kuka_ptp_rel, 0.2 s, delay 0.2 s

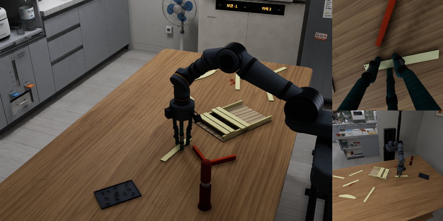R joints 0 8 59 73 -15 57 -41, 671 -70 17, -1 0 -100, -30 96 0, 36. Torso joints 703. Base. Camera 182 1202 945, 35 -80 -49, -92 -39 -2

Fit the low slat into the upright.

PTP_REL {A1 0.11, A2 -0.14, A3 -1.07, A4 0.05, A5 -0.37, A6 1.23, A7 -0.34}
GRIP(30.6)
